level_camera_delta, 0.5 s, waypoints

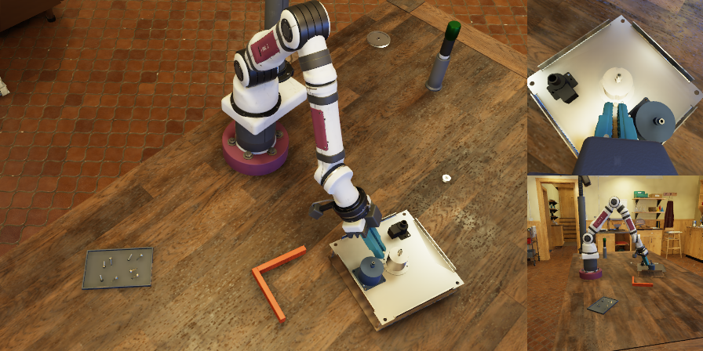R 265 1041 599, 49 85 -17, -32 0 -95, 6. Camera 1880, 1 79 61, 100 -2 0

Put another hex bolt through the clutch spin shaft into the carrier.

R503502498500500499497
